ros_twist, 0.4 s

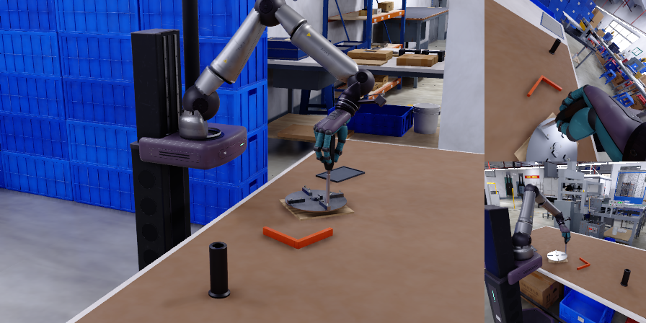R 500 -45 173, -2 -8 -100, -44 -89 8, 19, tips 15 31 123, 23 63 124, 6 67 124, -10 43 56, -22 42 50. Base. Camera 1046 -1686 682, -43 86 -29, 90 44 -1

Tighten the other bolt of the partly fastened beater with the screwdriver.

twist: {linear: {x: 0.000, y: 0.001, z: -0.009}, angular: {x: 0.00, y: 0.00, z: 0.00}}
gripper: {position: 0.004}
thumb: {thumb_x: 0.000, thumb_y: 0.000, thumb_z: 0.000}
index: {index_x: 0.000, index_y: 0.000, index_z: 0.000}
middle: {middle_x: 0.000, middle_y: 0.000, middle_z: 0.000}
ring: {ring_x: 0.000, ring_y: 0.000, ring_z: 0.000}
little: {little_x: 0.000, little_y: 0.000, little_z: 0.000}
cmd_vel: {linear: {x: 0.000, y: 0.000}, angular: {z: 0.000}}
